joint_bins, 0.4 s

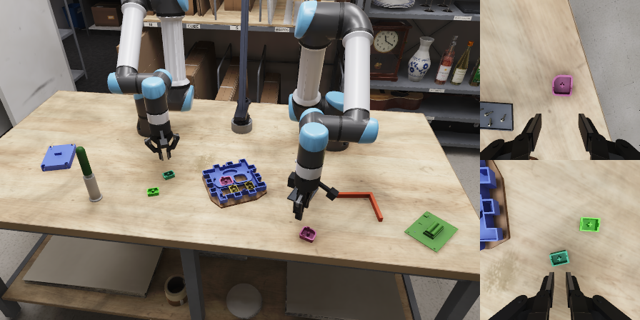R joints 7 -9 134 126 90 -18, 397 -243 114, 1 1 -100, 43 -90 -1, 17. L joints 1 18 105 123 90 70, 617 278 111, -1 -1 -100, 94 -35 -1, 54. Camera 1449 199 917, -79 -11 -60, -14 99 0

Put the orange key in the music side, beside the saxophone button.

129 127 128 128 128 229 52 123 139 130 141 128 115 161
